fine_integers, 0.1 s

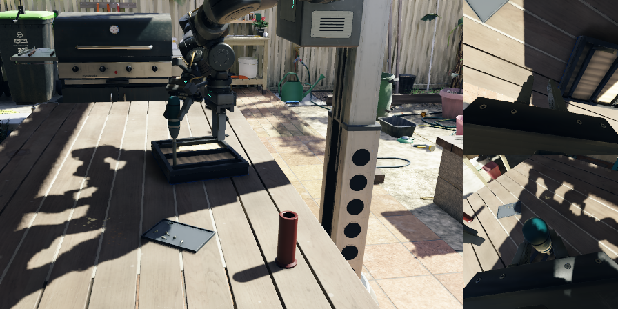R 490 154 202, 39 67 -63, 87 -49 1, 36. L 368 281 182, 0 0 -100, 25 -97 0, 28. Base. Camera 453 1439 543, -10 -93 -34, -99 10 2
48989,15374,20167,-21613,-12669,-10465,3626,36760,28061,18156,31163,3965,-59,2843,0,0,0

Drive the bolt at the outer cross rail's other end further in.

48971,15347,20200,-21600,-12681,-10479,39,36770,28078,18120,31167,3962,-60,2843,0,4,-1
